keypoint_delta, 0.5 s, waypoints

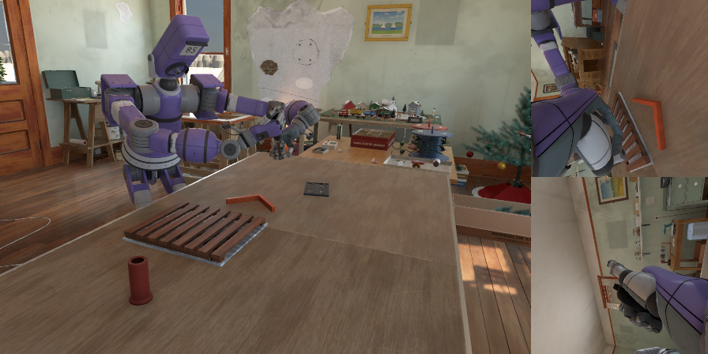R 54 135 1258, 43 -67 61, 84 3 -55, 0, tips 69 94 79, 21 35 77, 5 31 66, -11 31 66. L 63 325 1287, -3 60 -80, 98 -13 -14, 0, tips 16 -41 106, 19 -52 109, 7 -45 62, -10 -43 55. Base. Camera 1237, 1 29 96, 100 -2 0

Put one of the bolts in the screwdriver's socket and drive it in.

R500500501501500501501500501t495502500i500500496m500502495r500500498 L501497503495502501495501502t504485489i503515488r500500501 B500500500
